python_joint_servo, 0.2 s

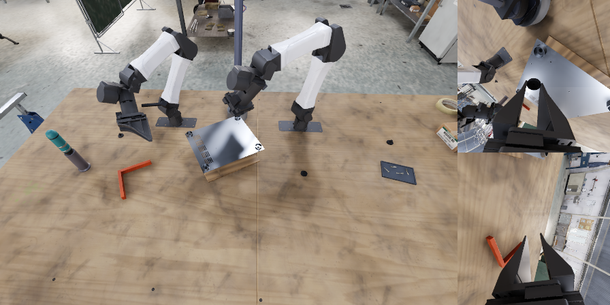R joints -40 -35 144 34 39 33, 299 -309 147, 79 35 -50, 36 39 85, 24. L joints 60 -8 109 53 70 20, 148 6 154, -8 -53 -84, 68 59 -43, 26. Camera 806 51 719, -62 -8 -78, -8 100 -4
right.servo_j([-0.699, -0.617, 2.514, 0.588, 0.680, 0.571])
right.gripper.move(0.024)
left.servo_j([1.046, -0.144, 1.908, 0.920, 1.227, 0.348])
left.gripper.move(0.026)

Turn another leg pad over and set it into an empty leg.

right.servo_j([-0.779, -0.577, 2.459, 0.677, 0.764, 0.481])
left.servo_j([1.106, -0.095, 1.839, 1.003, 1.289, 0.287])
left.gripper.move(0.023)
